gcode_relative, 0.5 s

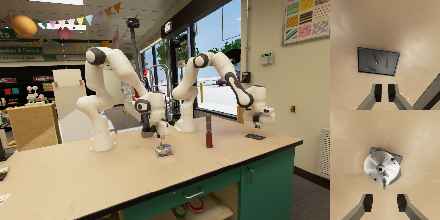R 389 -28 873, 0 3 -100, 99 12 0, 42. L 528 658 848, -1 2 -100, 95 30 0, 11. Camera 1318 -374 1227, -91 38 -18, 40 91 -7

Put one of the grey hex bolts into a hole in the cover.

T1 G91 G1 X-0.1 Y0.3 Z0.0
T2 G91 G1 X8.8 Y-11.3 Z-45.2 A11.7 B3.6 C0.2 S11.2
